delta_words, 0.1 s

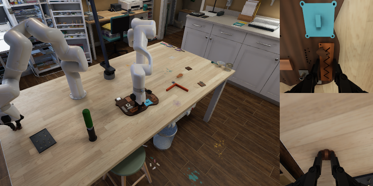R -746 795 639, 0 100 0, 90 1 43, 22. L 7 783 821, 0 100 1, 58 1 -81, 31. Camera 826, 2 63 78, 100 -2 0

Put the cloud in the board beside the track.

R right 0 close 22 L down 1 tipaway 0 close 11
